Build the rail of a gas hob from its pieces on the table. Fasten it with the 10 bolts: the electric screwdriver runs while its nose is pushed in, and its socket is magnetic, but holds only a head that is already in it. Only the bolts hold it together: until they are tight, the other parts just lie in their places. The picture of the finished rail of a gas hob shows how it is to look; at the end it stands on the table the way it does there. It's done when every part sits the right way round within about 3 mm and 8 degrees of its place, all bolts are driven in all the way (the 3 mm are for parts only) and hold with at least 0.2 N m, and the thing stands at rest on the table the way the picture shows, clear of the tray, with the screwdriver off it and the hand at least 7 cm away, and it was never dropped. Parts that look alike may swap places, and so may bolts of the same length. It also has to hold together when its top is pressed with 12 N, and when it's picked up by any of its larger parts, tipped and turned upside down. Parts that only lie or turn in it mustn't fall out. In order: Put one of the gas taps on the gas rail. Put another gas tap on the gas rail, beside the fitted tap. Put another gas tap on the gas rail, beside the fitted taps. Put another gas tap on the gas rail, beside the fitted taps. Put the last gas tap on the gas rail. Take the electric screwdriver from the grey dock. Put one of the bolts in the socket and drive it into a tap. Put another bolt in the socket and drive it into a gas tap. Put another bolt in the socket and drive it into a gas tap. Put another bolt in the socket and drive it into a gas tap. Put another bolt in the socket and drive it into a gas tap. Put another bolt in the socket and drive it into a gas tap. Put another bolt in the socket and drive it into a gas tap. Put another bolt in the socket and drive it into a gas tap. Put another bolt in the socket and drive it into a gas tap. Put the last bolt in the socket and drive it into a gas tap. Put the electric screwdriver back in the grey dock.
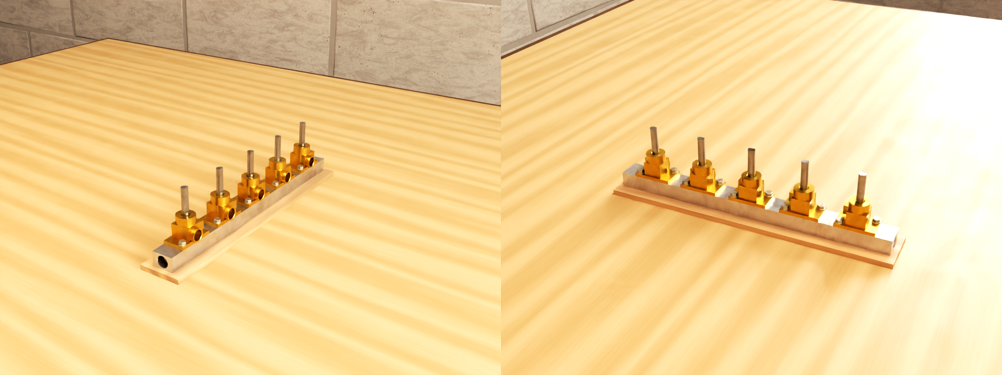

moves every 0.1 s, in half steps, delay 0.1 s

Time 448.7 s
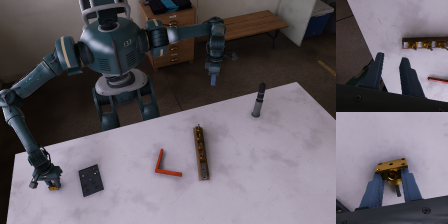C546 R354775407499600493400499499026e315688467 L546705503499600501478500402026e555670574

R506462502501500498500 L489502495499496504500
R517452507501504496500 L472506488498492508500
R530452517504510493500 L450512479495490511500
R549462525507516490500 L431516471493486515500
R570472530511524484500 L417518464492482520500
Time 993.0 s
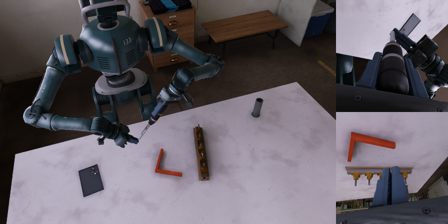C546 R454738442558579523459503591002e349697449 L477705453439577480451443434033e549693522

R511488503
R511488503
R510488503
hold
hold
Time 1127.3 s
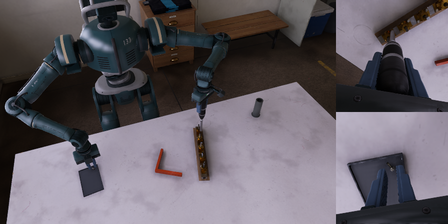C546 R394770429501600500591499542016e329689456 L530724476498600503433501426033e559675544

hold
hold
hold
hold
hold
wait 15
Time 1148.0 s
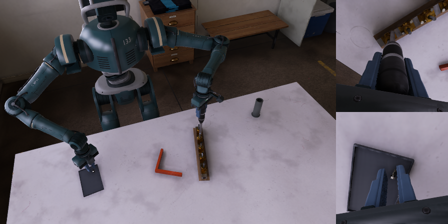C546 R393772427501600500560499580016e329688455 L530732476498600503433501426033e558680545

hold
hold
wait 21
R501500498500502500496
R502502499500508500500
R502504499500520500500
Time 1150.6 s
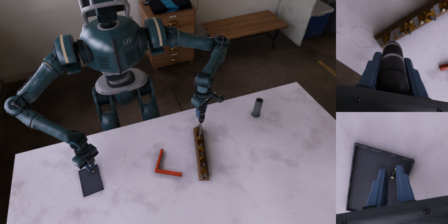C546 R393772427501600500562499578012e329688455 L530732476498600503433501426033e558680545

R504504499500540500500
R506506500500554500500
R506510502500558500500
R504512501501554498500
R504512501501540498500
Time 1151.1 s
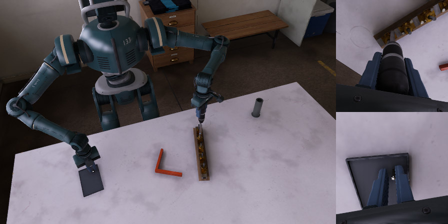C546 R394774427502600500591498542012e330691456 L530732476498600503433501426033e558680545

R504512501500522500500
R502510501
R499506502500502500488
R499504502
R499504502502500501500
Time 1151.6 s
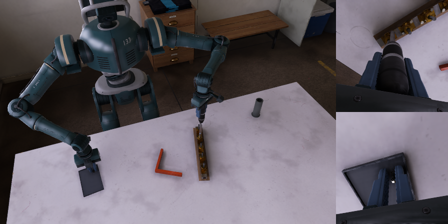C546 R394776427502600500595499533003e330692457 L530732476498600503433501426033e558680545

hold
hold
hold
hold
hold
hold
hold
hold
hold
hold
hold
hold
hold
hold
hold
hold
hold
hold
hold
hold
R500504500
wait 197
R500498500 L500502500
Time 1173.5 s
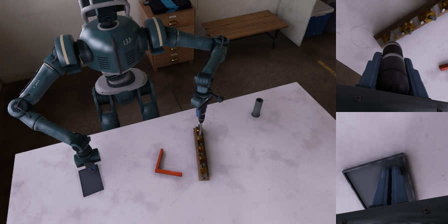C546 R394776427502600500595498533002e331692456 L530732476498600503433501426033e558680545

R500490500 L500494500
R506478502501496498500 L502478501
R511466503501490496500 L502462501
R525460508501474490500 L500440500500500500500
R543458511503460484500 L494434498499500502500
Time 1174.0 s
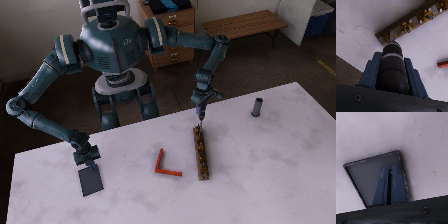C546 R397769428505600501591494542002e329690456 L530724476498600503433501426033e558678544

R561458512503446478500e510484488 L481440492498500508500
R573458514500436473500 L465450483494500513500
R578460517497432470500 L443462474492500520500
R578460519495432467500 L423470471489500528500
R578460517491434466500 L413476463486500531500
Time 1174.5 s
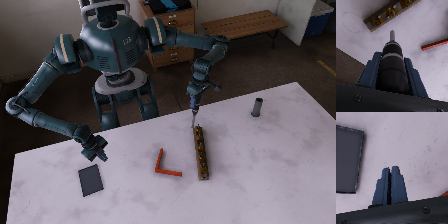C546 R417757432527596510548478585002e333688453 L518712471483598497434486426033e558678539

R577460515488434465500 L408480458486500531500
R579460515484434464500 L408480460486500533500
R581458516482438463500 L409480462485502535500
R578460519479442465500 L407482463486502533500
R572462518477446464500 L407486462488500532500e485524466
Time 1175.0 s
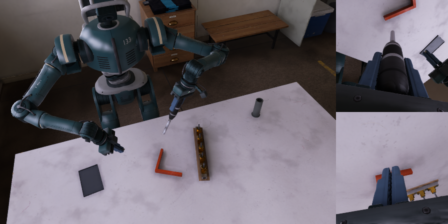C546 R439746437549585518485487598002e340690450 L493707460454587485442458430033e554685529

R562474517480456469500 L421488466489500528500
R550488513484468476500 L439490473491500522500
R533498508491482487500 L459496483493500515500
R518502503495492494500 L478502491
R508502502 L490502497
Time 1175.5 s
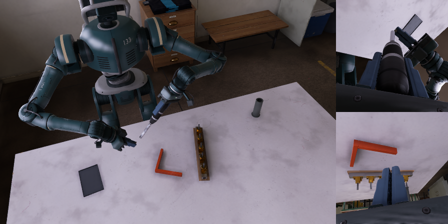C546 R452742440559578523459504591002e346694449 L477705454439577480450444434033e551689523

hold
hold
L500500500498500501500
hold
hold
hold
